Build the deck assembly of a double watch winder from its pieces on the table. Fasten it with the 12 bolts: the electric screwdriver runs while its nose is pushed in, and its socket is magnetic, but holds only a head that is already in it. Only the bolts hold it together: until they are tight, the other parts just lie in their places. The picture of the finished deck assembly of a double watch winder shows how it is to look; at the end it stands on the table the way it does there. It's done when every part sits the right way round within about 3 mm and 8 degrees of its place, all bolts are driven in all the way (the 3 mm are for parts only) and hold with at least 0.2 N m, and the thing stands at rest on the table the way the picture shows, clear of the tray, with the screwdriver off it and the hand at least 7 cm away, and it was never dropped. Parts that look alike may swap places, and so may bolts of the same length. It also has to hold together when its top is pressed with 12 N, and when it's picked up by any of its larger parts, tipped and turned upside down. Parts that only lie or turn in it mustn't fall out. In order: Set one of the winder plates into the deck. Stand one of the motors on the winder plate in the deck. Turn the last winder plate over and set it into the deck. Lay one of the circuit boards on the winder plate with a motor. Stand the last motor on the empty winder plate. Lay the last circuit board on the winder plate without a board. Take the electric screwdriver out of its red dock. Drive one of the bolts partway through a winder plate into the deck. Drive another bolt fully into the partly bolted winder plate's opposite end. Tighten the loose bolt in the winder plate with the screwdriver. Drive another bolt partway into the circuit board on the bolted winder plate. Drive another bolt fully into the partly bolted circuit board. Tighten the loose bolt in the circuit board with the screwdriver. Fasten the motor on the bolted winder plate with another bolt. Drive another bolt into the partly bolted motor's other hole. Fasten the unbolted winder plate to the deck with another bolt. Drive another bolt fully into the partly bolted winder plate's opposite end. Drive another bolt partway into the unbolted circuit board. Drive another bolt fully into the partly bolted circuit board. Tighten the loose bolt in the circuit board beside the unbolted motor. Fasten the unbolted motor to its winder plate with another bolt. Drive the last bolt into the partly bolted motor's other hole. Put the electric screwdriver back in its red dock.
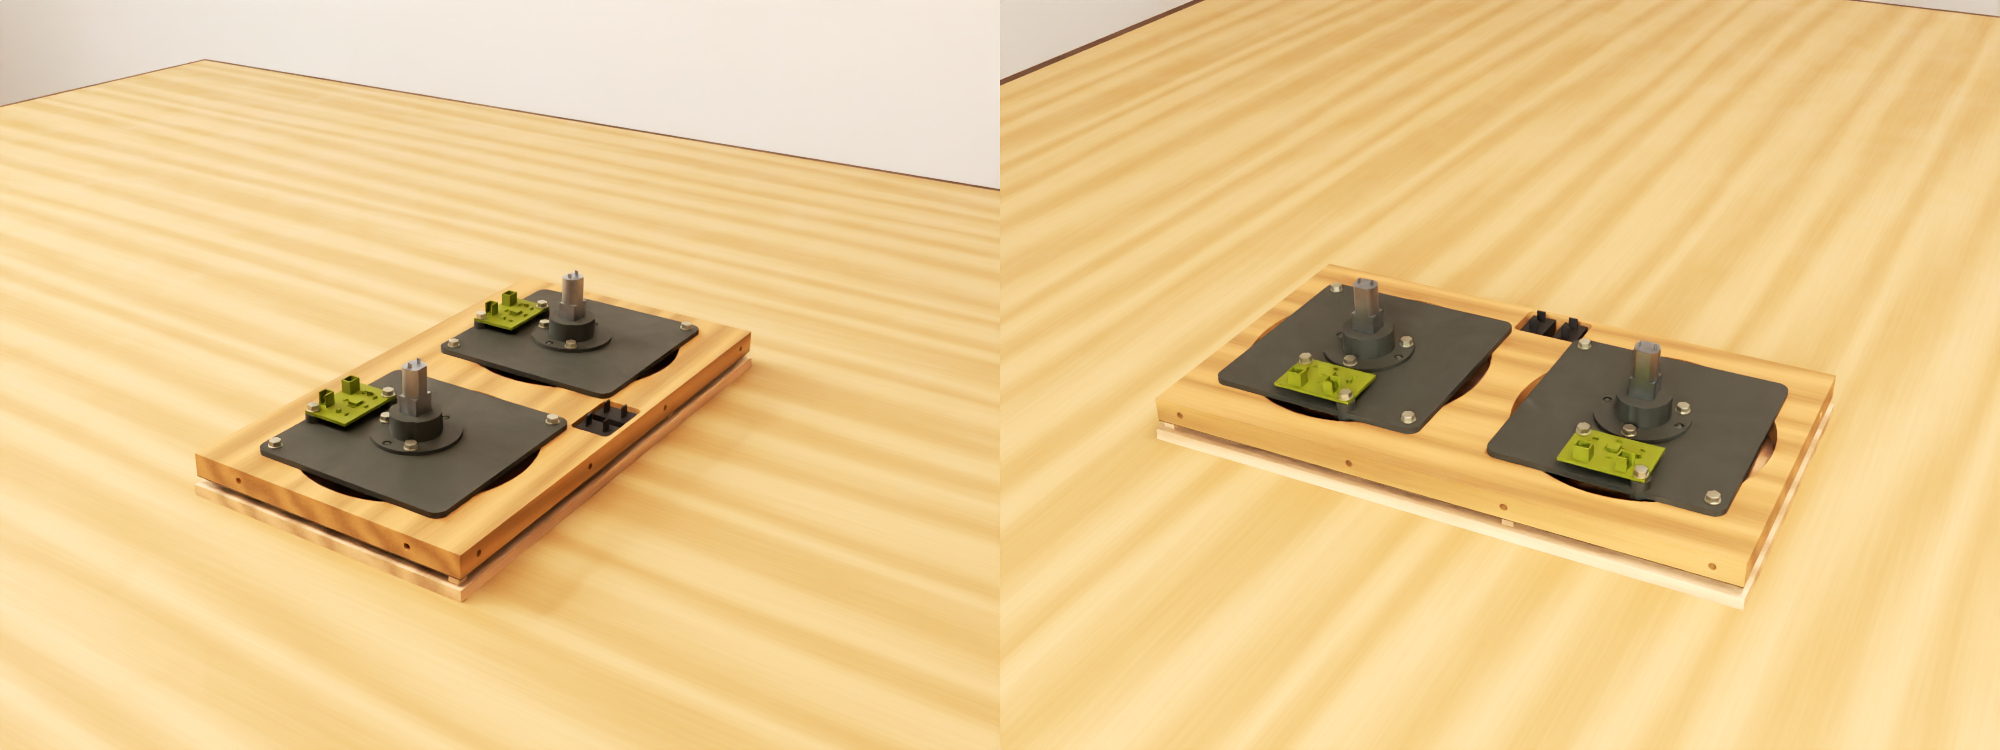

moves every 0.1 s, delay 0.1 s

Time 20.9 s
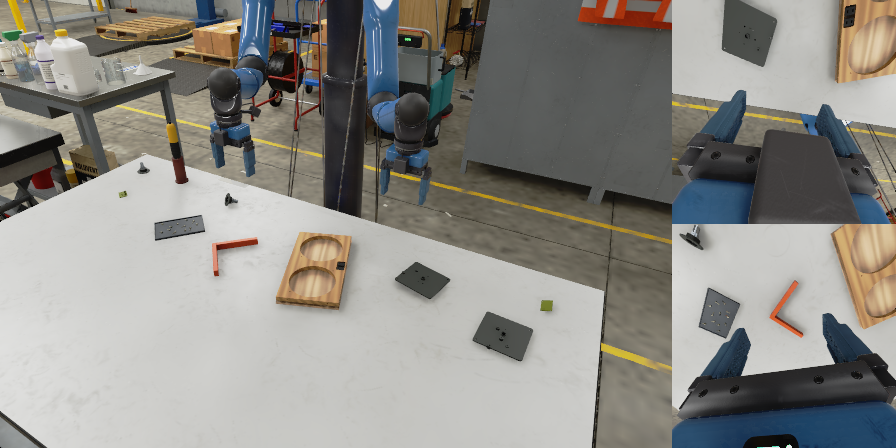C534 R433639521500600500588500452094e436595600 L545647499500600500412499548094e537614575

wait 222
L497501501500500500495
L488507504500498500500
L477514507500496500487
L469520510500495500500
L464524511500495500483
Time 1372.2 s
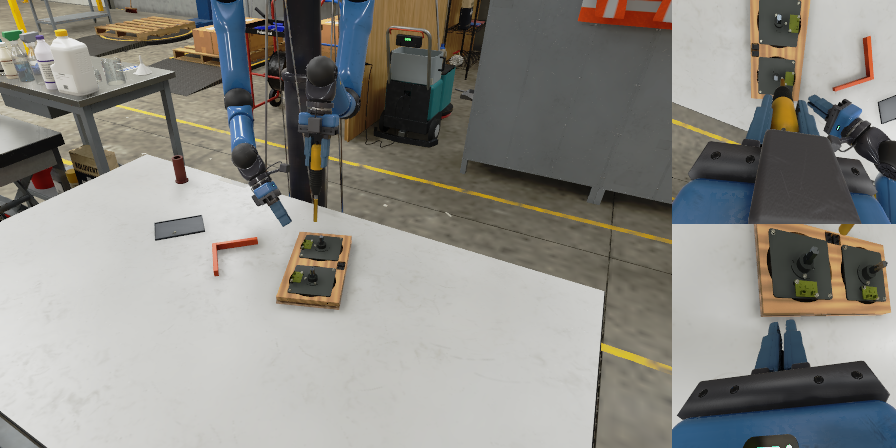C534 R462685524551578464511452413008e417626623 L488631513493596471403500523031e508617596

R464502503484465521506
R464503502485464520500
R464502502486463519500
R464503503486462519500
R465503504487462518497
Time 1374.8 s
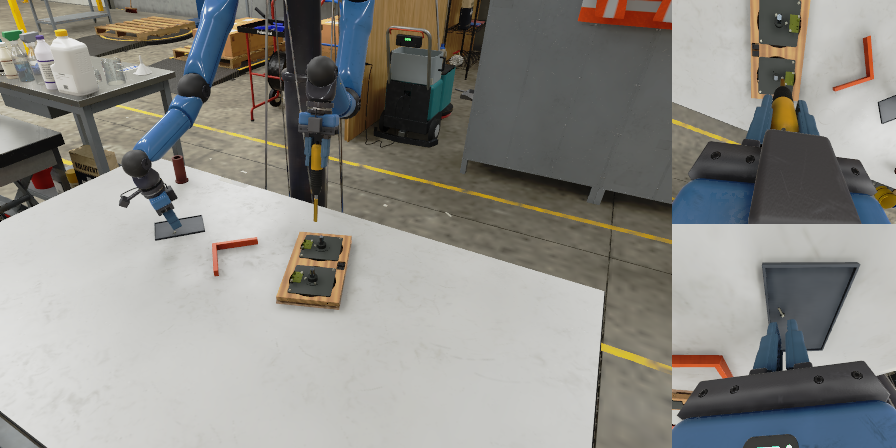C534 R380693532524596514449500586011e391606594 L488631513493596471403500523031e508617596

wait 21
R501502501
R501504501500499500500
R501505501
R501506501500499500500
R501505502
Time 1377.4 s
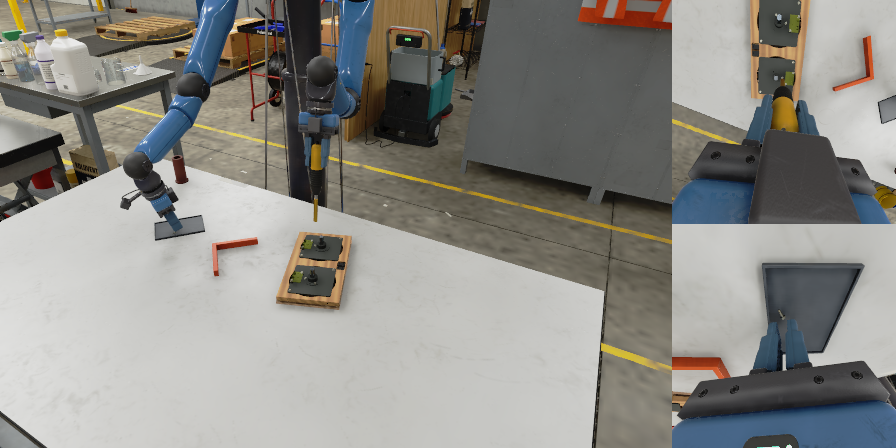C534 R380695532523596515448500585011e390606593 L488631513493596471403500523031e508617596

R501504501
R500503501
R500502500
R499502500
R500502500
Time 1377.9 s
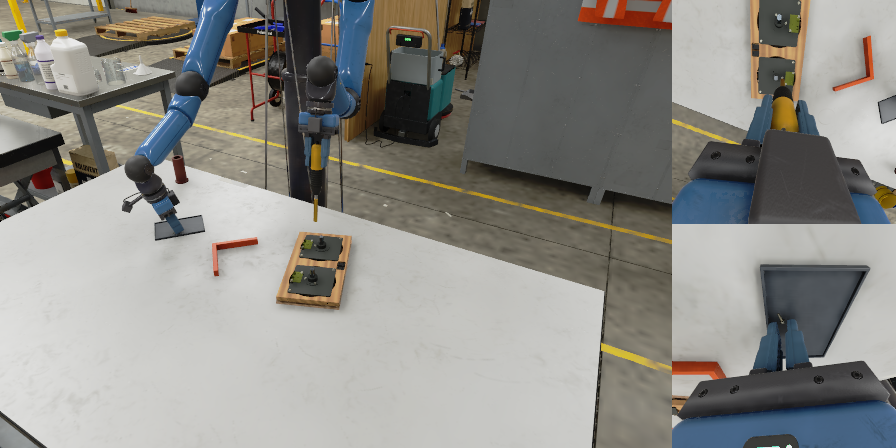C534 R380697533523596515448500585011e390604591 L488631513493596471403500523031e508617596

hold
hold
R500499500499500500497
hold
R500500501500500500497
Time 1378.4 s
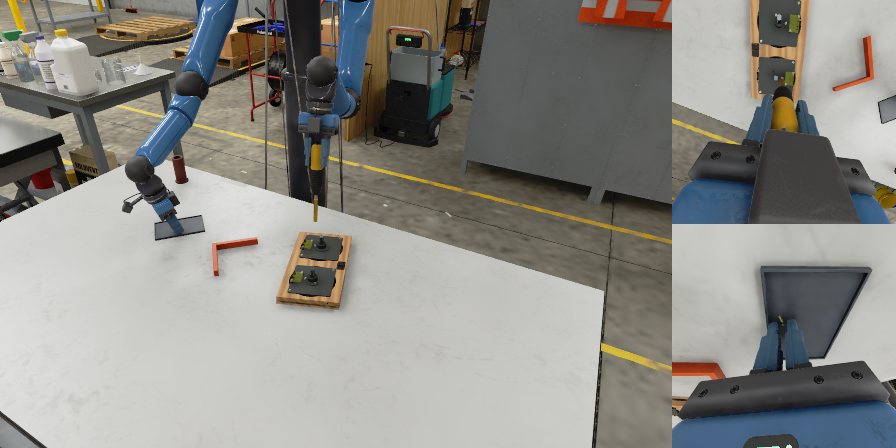C534 R380697532523596514448500585011e390604591 L488631513493596471403500523031e508617596

hold
R500499500500500500497
hold
R500500501
R500500501
hold
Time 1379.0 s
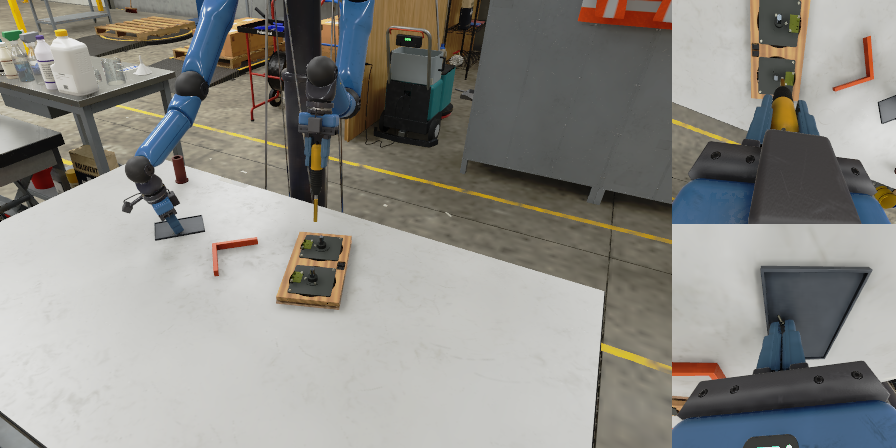C534 R380697533523596514448500585006e390604591 L488631513493596471403500523031e508617596

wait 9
R500495500500501500500
R499486500500503501500
R498484500500512501500
R495492501499526502500
R493499501499536502500
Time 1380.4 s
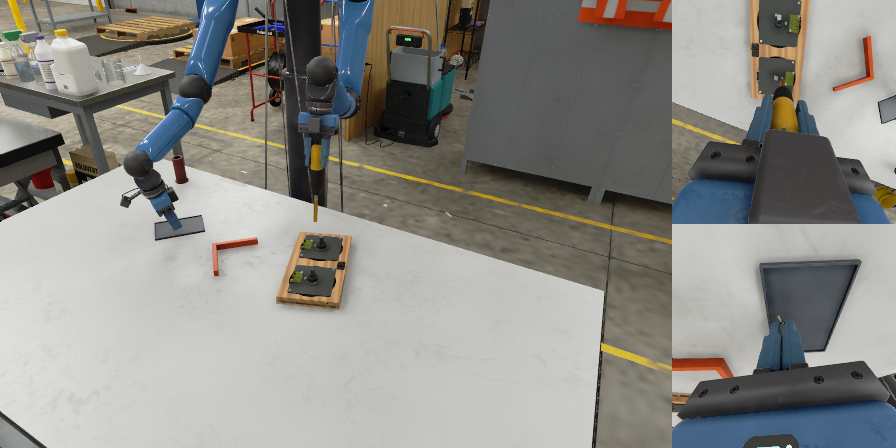C534 R380693532524596512455500589006e391608596 L488632513493596471403500523031e508617596

R492501501499541501500
R491501501500542500500
R492501501500540499500
R493501500499534498500
R495503500499525498500
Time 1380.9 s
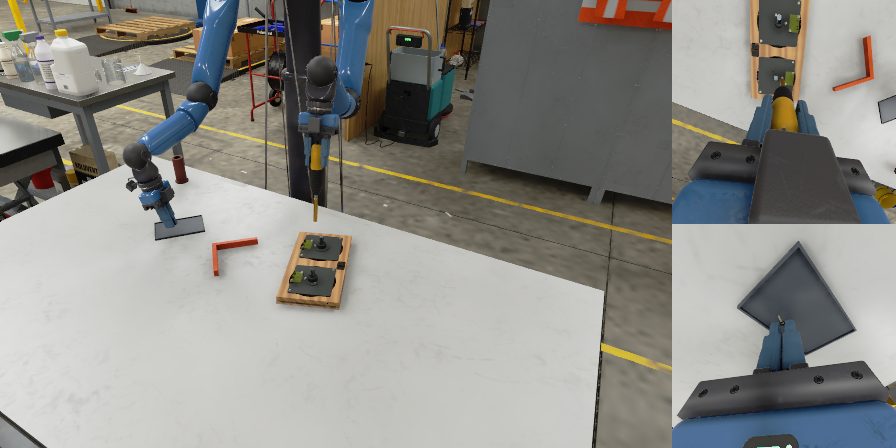C534 R375693533524597493528500596006e392617608 L488631513493596471403500523031e508617596

R496506500500515499500
R498509500
R500509501500501500500
R500505501
hold
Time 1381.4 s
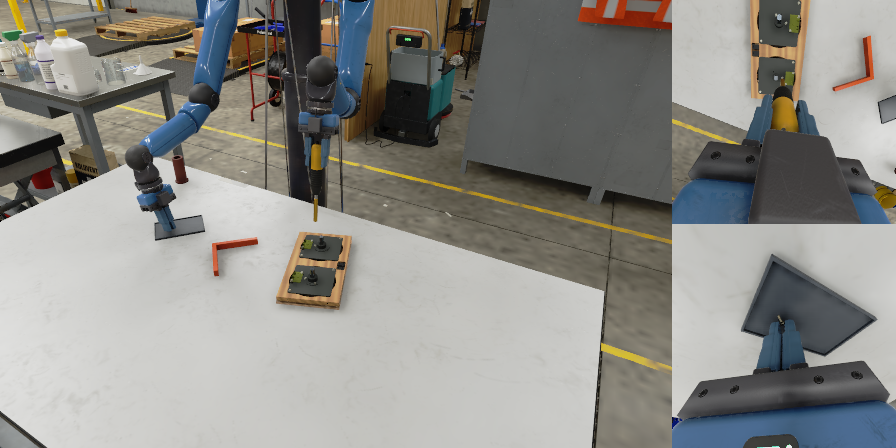C534 R374697533523596486552500586006e392619611 L488631513493596471403500523031e508617596

hold
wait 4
R500499500500500500505
hold
hold
hold
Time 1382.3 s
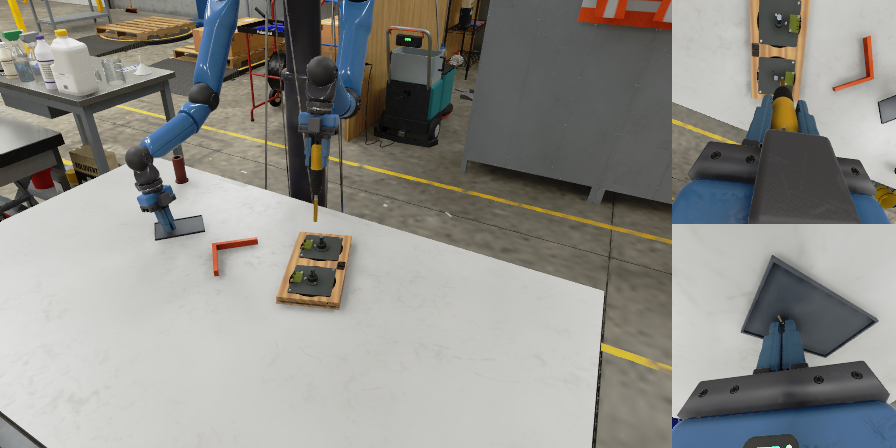C534 R374697533523596486551500586011e392618611 L488631513493596471403500523031e508617596

hold
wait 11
R500493501500503500500
R500483501502508499500
R499484501505519499500
R497492502509531499500
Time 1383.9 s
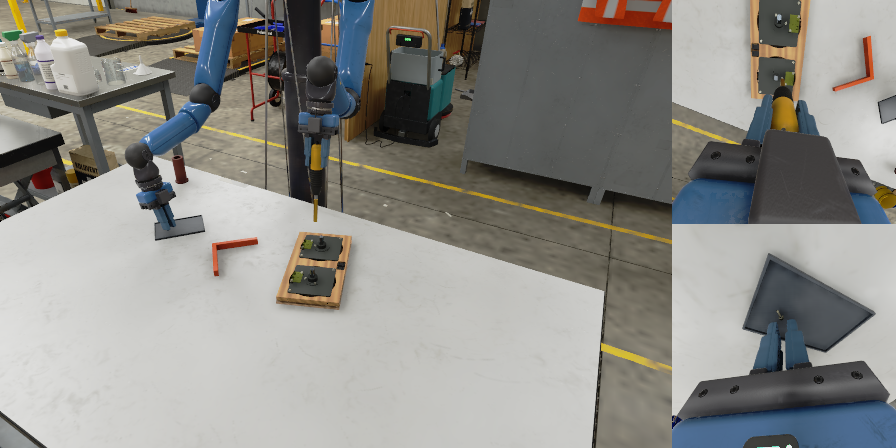C534 R374693533523596486556499583011e393619612 L488631513493596471403500523031e508617596

R497498503511539499500
R497499502511541500503
R497500502510541500500
R496499502509542500500
R497499502508542501500
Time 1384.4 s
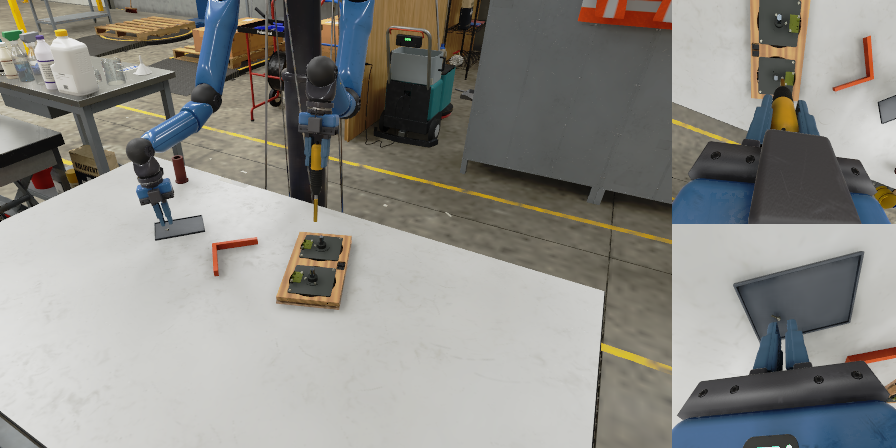C534 R372692534515599491598487517011e394619611 L488631513493596471403500523031e508617596

R497499502508542502503
R496500502507542502496
R496500502506542502500
R497500502505542503496
R497499502505542503497
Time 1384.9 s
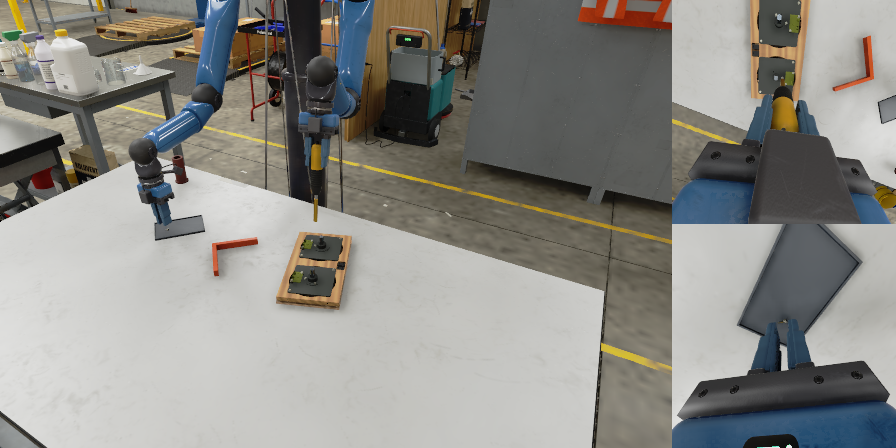C534 R370692534506600496579493440010e395619610 L488631513493596471403500523031e508617596

R497499502504542503500
R496499502502542504500
R496500502502542505500
R497500502501543505500
R497499502500541506500
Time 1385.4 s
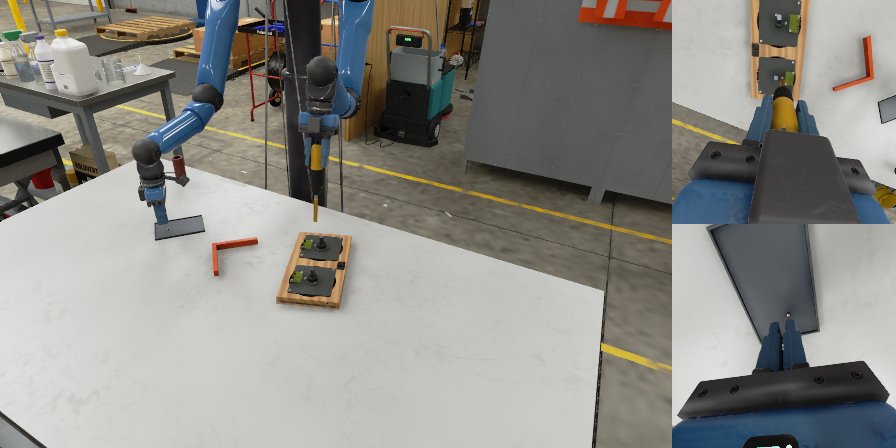C534 R368692535497600501511502401008e396618609 L488631513493596471403500523031e508617596

R497499502500538506500
R498501502500530504500
R499505501500519502500
R500505500500509501500
R500502501500503501500
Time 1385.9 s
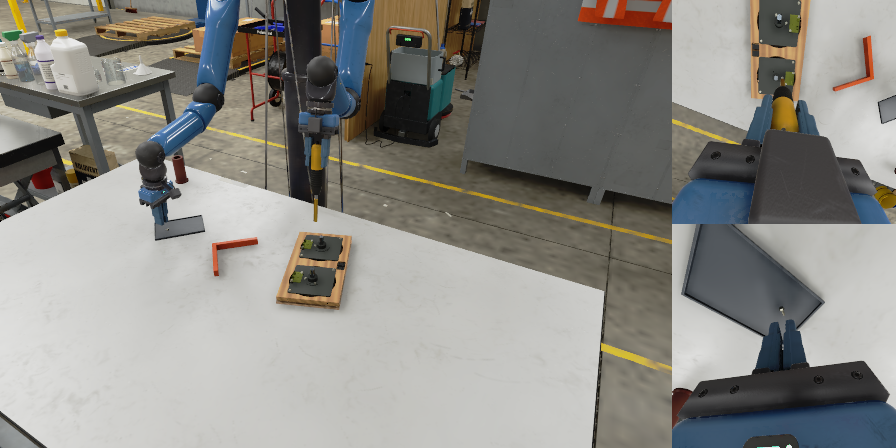C534 R367693536491599505457500410008e397618607 L489631513493596471403500523031e508617596

hold
hold
hold
hold
hold
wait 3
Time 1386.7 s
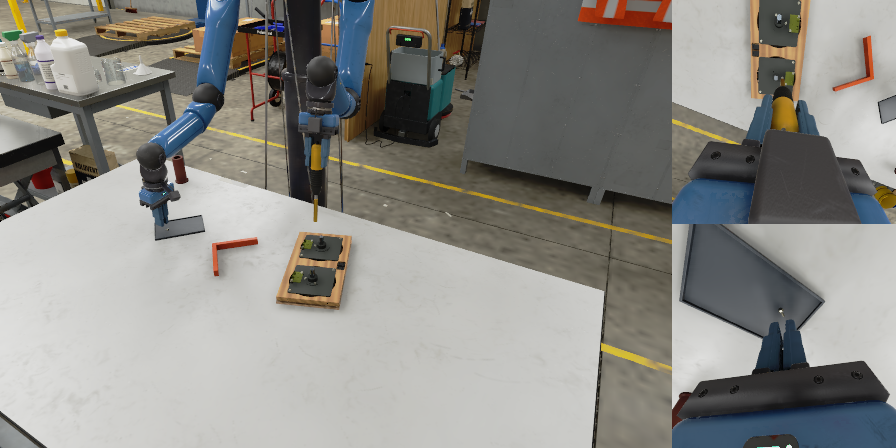C534 R367693536490599505456500410008e397618608 L488631513493596471403500523031e508617596

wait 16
R500502500
R499505500
R499507500
R499506500
R499505500
R499504500499500500500
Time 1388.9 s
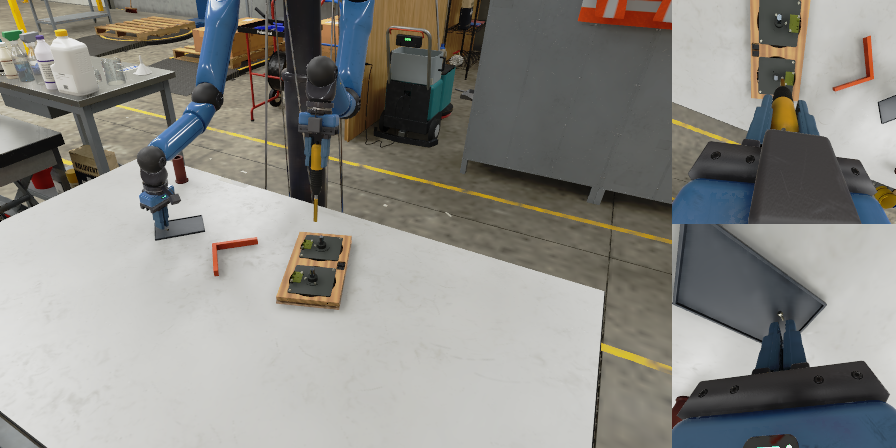C534 R366696536490599505456500410008e396617606 L488631513493596471403500523031e508617596

R500503501
R500503501
R500503500
R500502500
hold
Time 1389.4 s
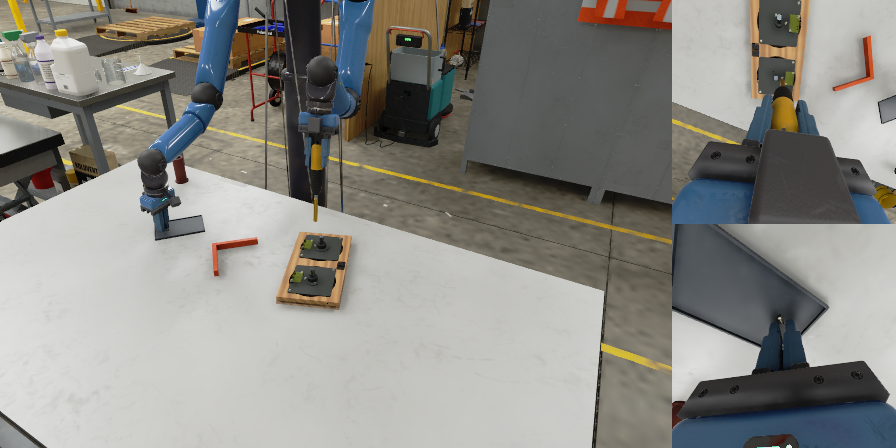C534 R366698536490599504456500410008e396617606 L488631513493596471403500523031e508617596

R500501501500500500492
hold
hold
R500501500
hold
hold
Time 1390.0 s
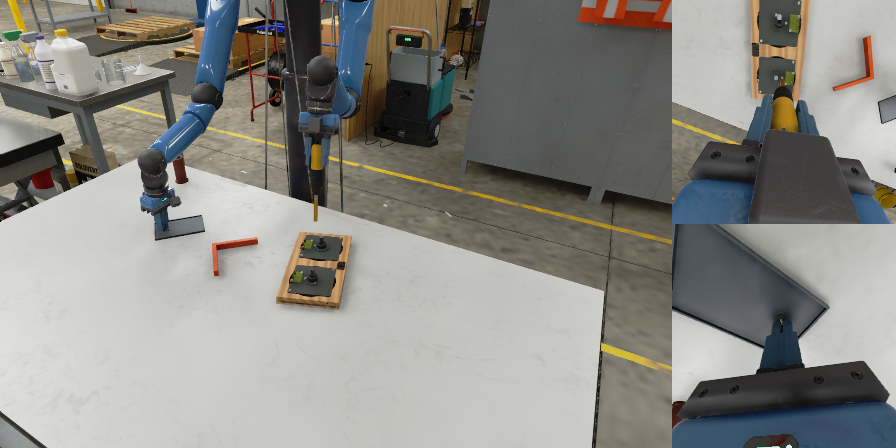C534 R366698536490599504456500410001e396617606 L489631513493596471403500523031e508617596

hold
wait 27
R500501500500500500514
R500501500500500500507
hold
hold
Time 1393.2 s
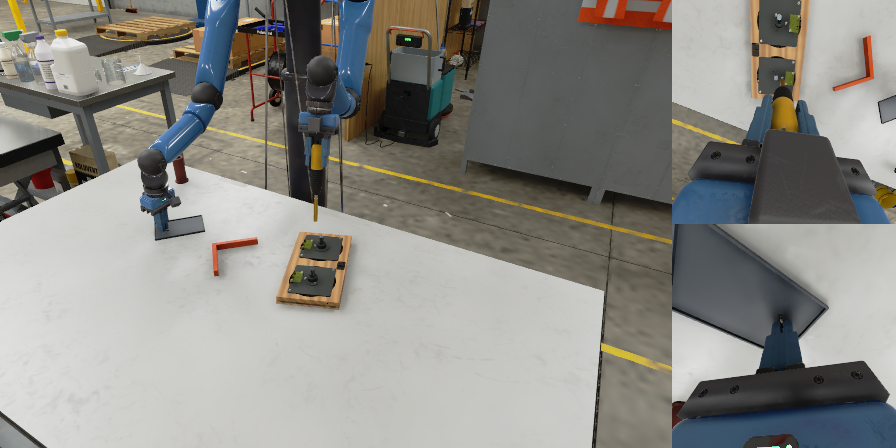C534 R366698536490599504456500410002e396617606 L489631513493596471403500523031e508617596

R500501501
hold
R500500501
R500499501
R501498500
R502498500
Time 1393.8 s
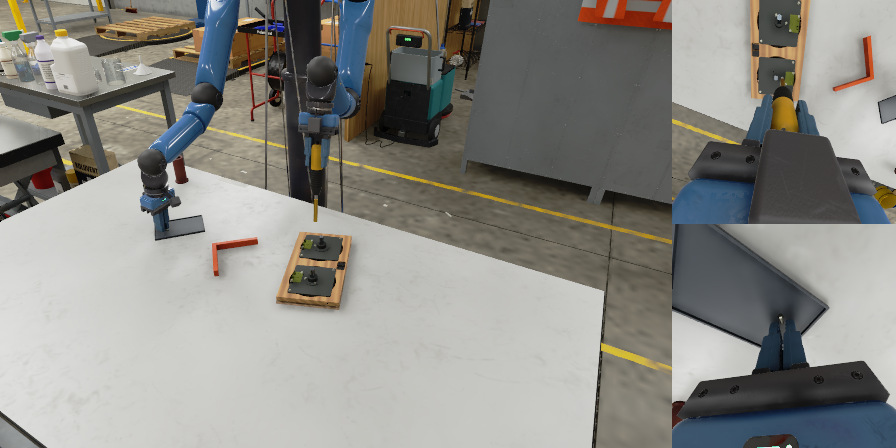C534 R366698536491599504456500410008e396617606 L488631513493596471403500523031e508617596

R502499500
R501500500
R500501499
hold
R500501500
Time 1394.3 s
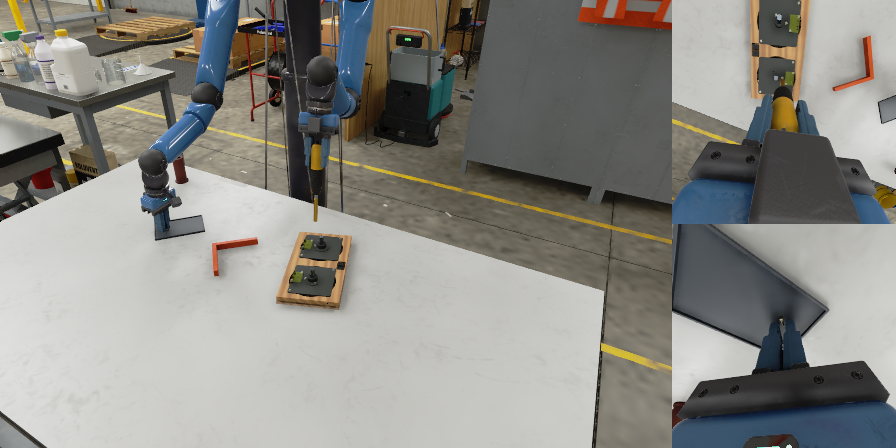C534 R367698536490599504456500410008e396617606 L489631513493596471403500523031e508617596

R500501501500500500493
hold
hold
hold
hold
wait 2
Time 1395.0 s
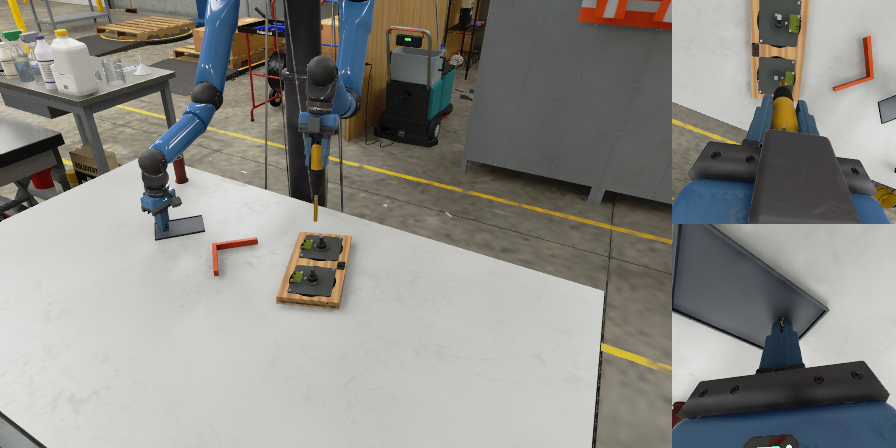C534 R367698536491599504456500410002e396617606 L489631513493596471403500523031e508617596

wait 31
R500497501 L496500503500500501500
R503487501500499499500 L486503510502499505500
R509480502499498495500 L475506518504499508500
R523486506499496487500 L467508524505498511500
R535495510499493481500 L461509527506497513500
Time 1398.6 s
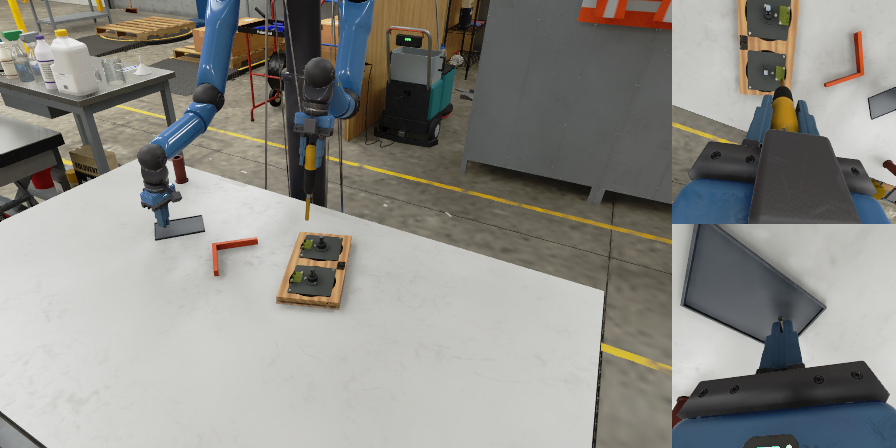C534 R370693536496600503458501409002e397619610 L481634518485596475403491521031e507619600

R541499510498491478500 L458509527506497513500
R543499510496491477500 L458508526506498513500
R543499511495492477500 L459508526507498514500
R543499513494492478500 L460508527507498514500
R543498512493492478500 L461510526506497513500
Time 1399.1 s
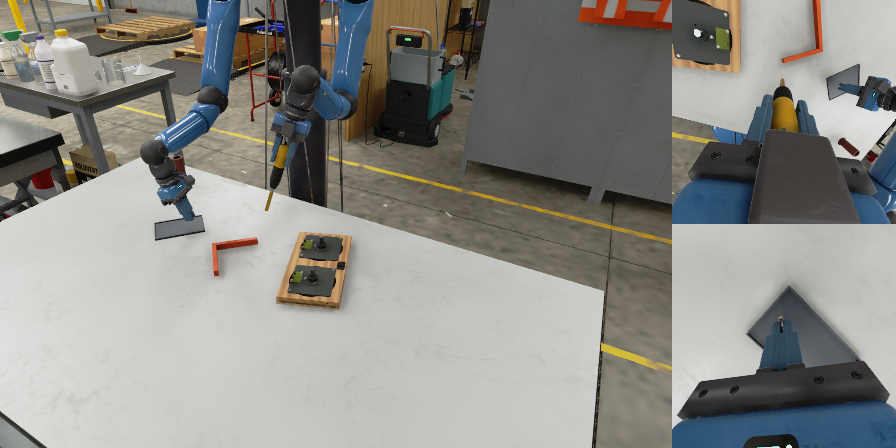C534 R390692541532595500474509404002e398622616 L460639531465592484407467515031e505622607

R542497512492492478500 L464512523505498511500
R539497511492493479500 L471513516503499508500
R533498509492495482500 L479514510502499505500
R522503505495497488500 L487513505
R512507504498499494500 L492510502
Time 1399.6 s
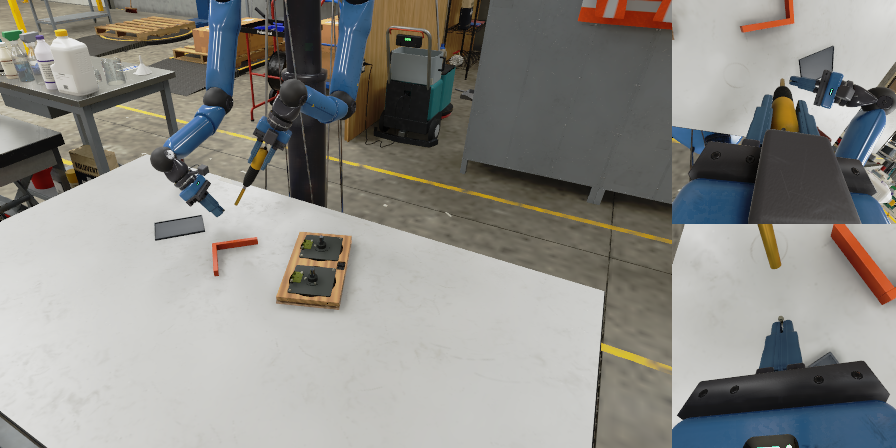C534 R412691547565576494490502401002e401625623 L442646542450586490413451508031e505625614

L495507501
R501501501499500499500 L497505501
L498504501
L497503501
L498502501
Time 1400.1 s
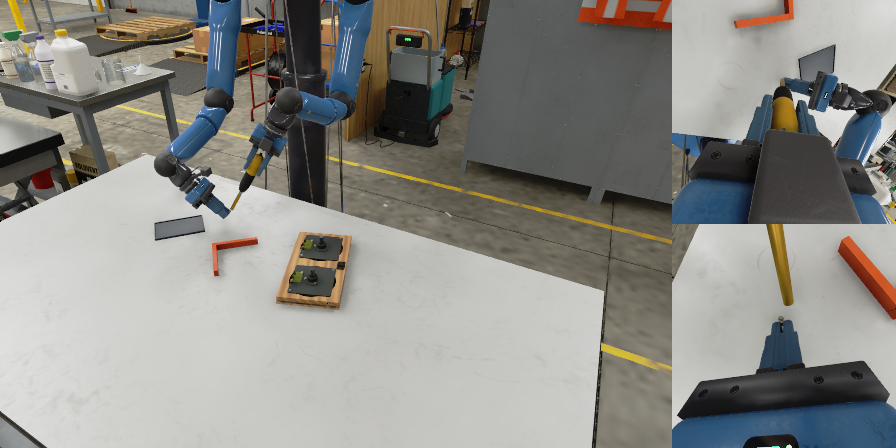C534 R415693548569572493491500400002e401625623 L440651542450586490414450508031e504625615

L499502500
L499502500
hold
hold
hold
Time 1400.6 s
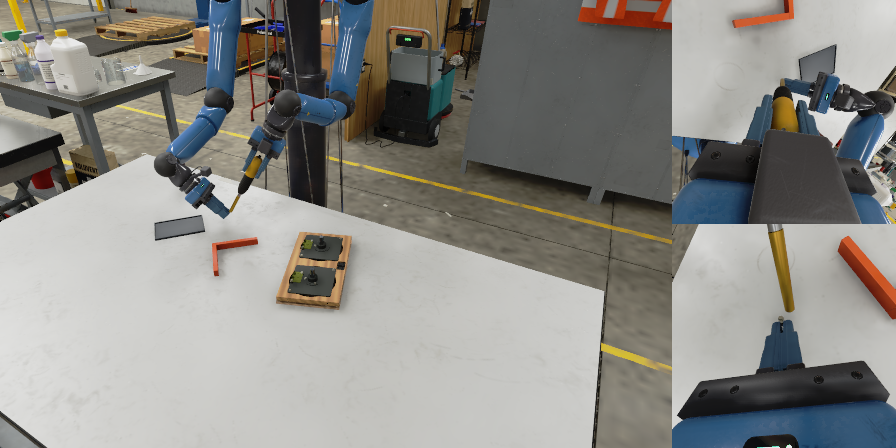C534 R415693548569572493491500400002e401625623 L439652542450586490414450508031e504625616

hold
L500499500
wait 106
L500499503
L499499508
L499500511
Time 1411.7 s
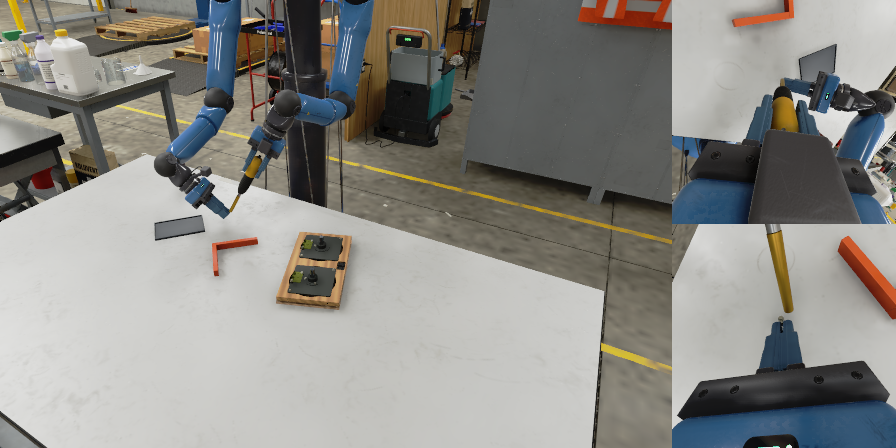C534 R415693548569572493491500400002e401625623 L438652543450586490414450508031e504626616

L499501507
R500499500 L499501503
R500499500 L499501500
L499501500
L499500502
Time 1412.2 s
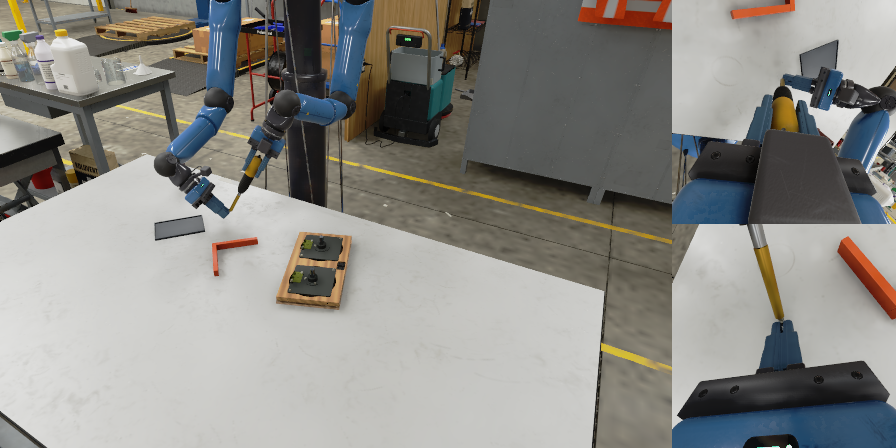C534 R415693548569572493491500400002e401625623 L438653545450586490414450508031e505626618

hold
L501500501
L501500499
L500500498
L498499497
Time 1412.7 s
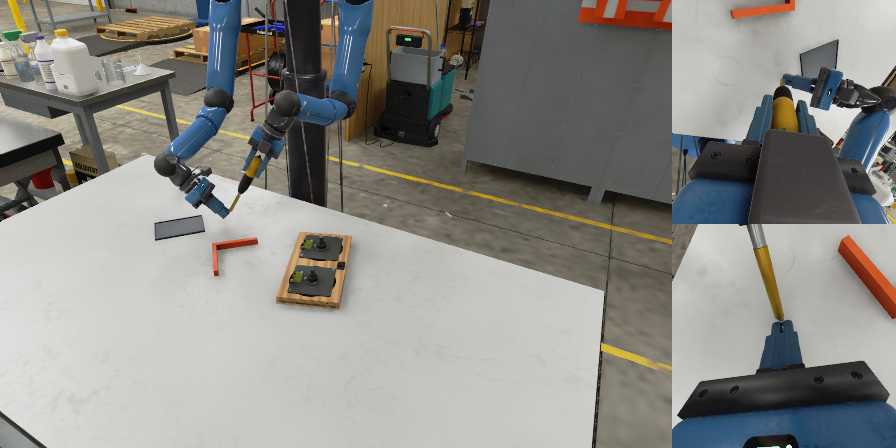C534 R415693548569572493491500400002e401625623 L438654545450586490414450508031e505626618

L497499499
L497498501
L499499503
L500500503
L501501502
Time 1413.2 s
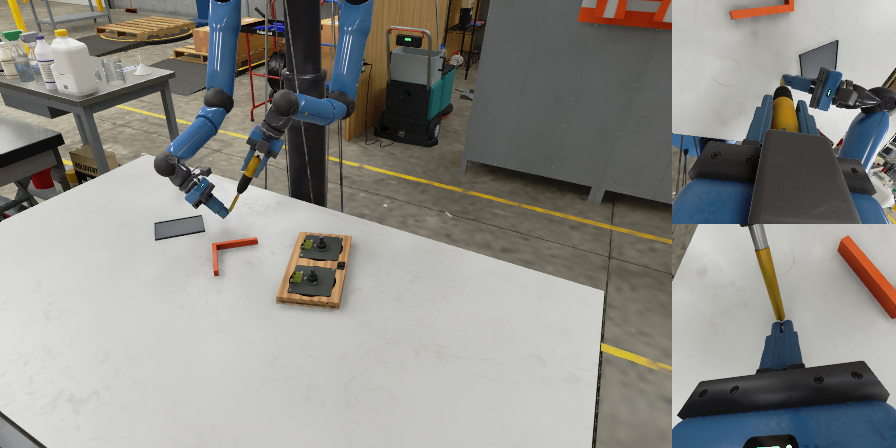C534 R415693548569572493491500400002e401625623 L437653546450586490413451508031e505626618

R501499500501497500500
R500499499505491499500 L499501500
R500499499508487499500 L498500499
R500499499508486499500
R501499501505490499500 L499500500
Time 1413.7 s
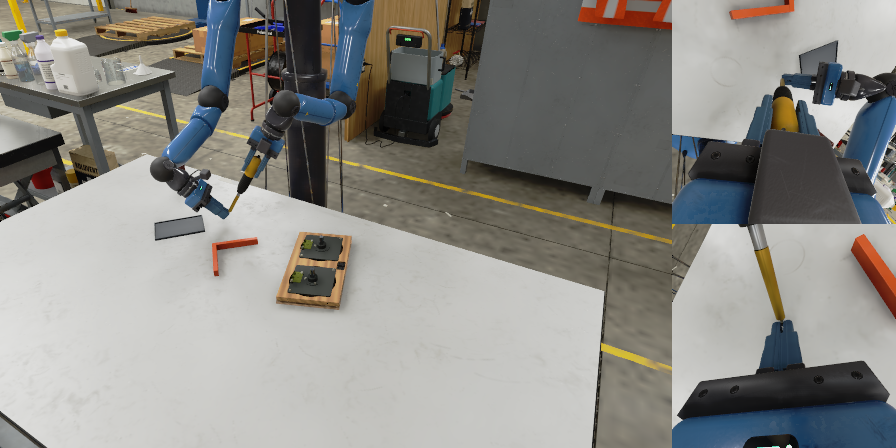C534 R415693548569571512508509401002e398620611 L437654545450586490413451508031e505626618

R501498502499502500500
R501498502493513500500
R501497502490517500500 L500499502500500501500
R501497502490517500500
R501498501490516500500
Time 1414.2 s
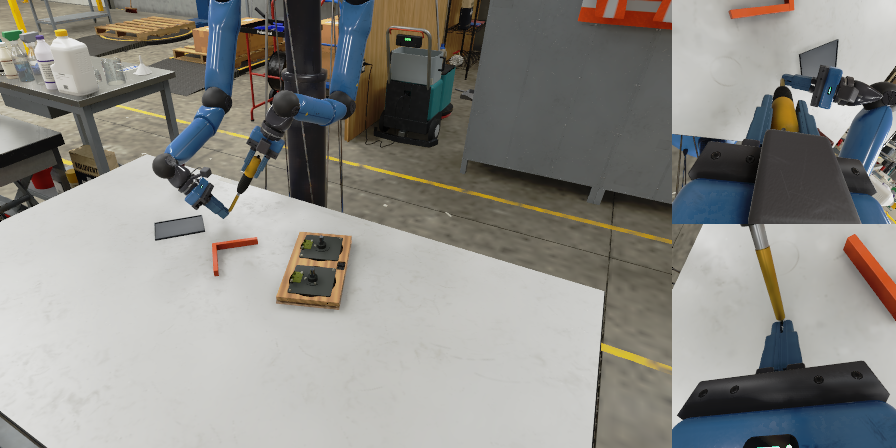C534 R415693549569572495492500400002e400624621 L437654545450586491414450508031e505626618

R501499500490517500500 L499501500
R501499500491517500500
R501499500491517500500
R501498500490517500500
R500498501490517501500 L499500502
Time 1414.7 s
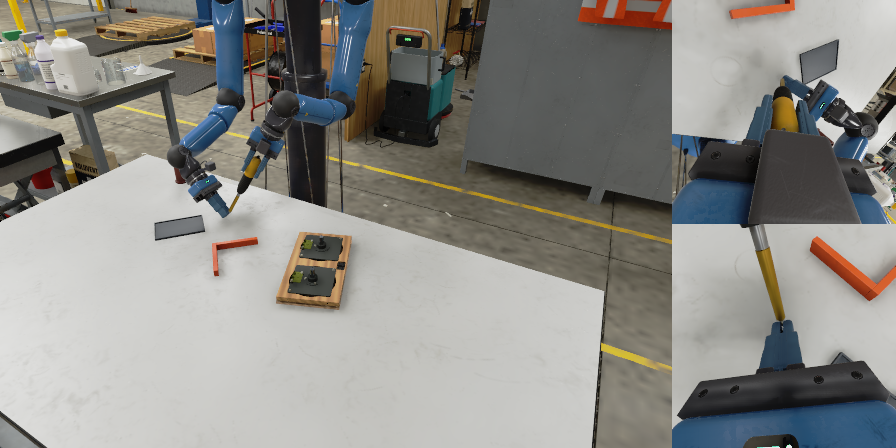C534 R415693549561569462462483409002e407630641 L437654545450586491413451508031e504626618

R500499501490516501500
R500499501490516501500
R500499500490517500500 L500499500
R501499500490517500500 L501499500
R501499500490517501500
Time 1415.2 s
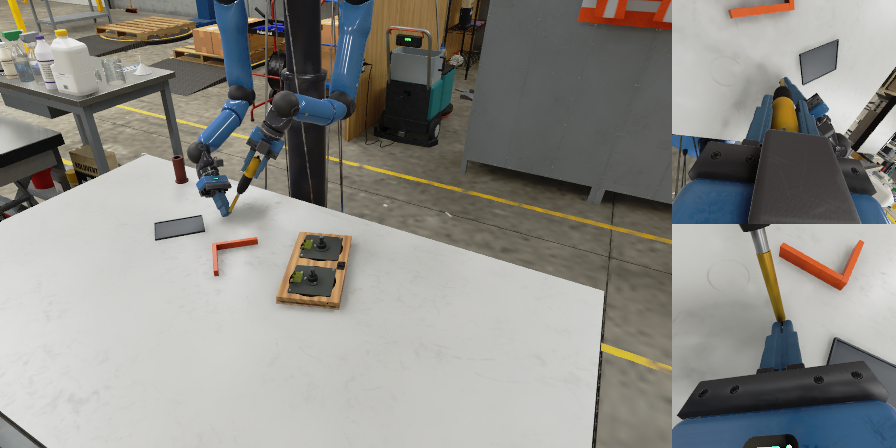C534 R415693549543560433436467430001e414631658 L437654545450586490414450508031e505626618

R500499500490516501500
R500499500490516501500
R500500500492514501500
R500500500496507500500
hold
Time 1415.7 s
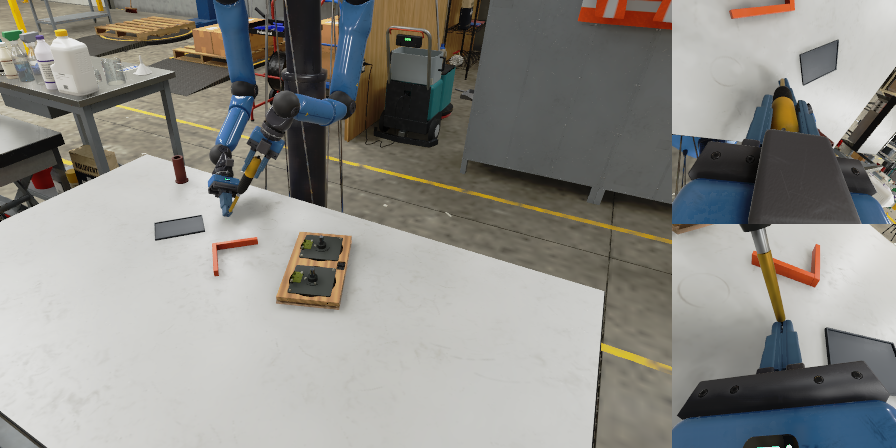C534 R415693549521548415421457456001e414629669 L437654546450586490414450508031e505626618

R500499500500500500500
hold
hold
hold
hold
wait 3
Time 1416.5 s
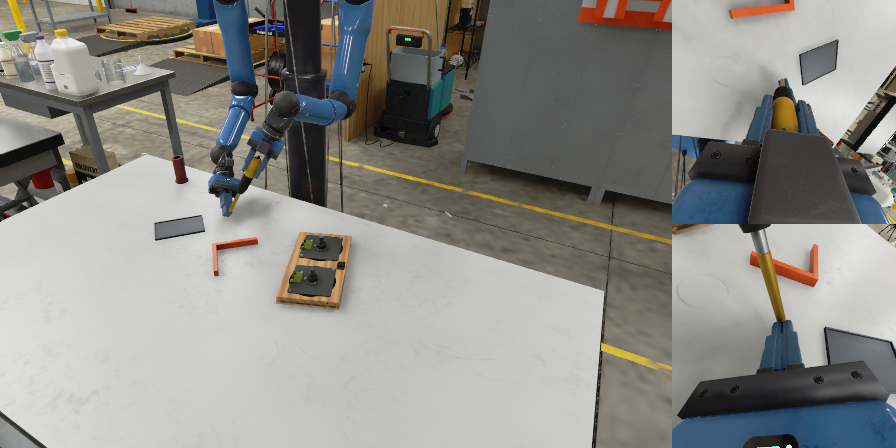C534 R415693549520548415421457457001e414629670 L437654546449586490414450508031e505626618

hold
hold
hold
hold
hold
hold
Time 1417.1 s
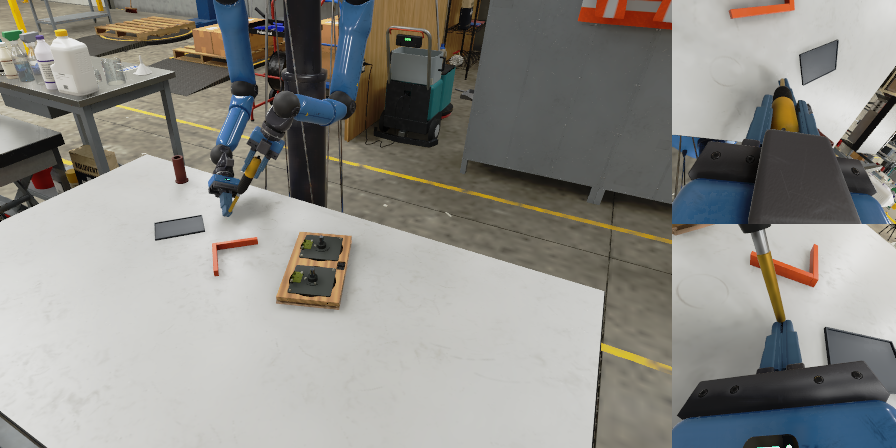C534 R415693549520548415421457457001e414629670 L437654546449586490414450508031e505626618

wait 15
R500500500500500500514
R500500500500500500507
hold
hold
hold
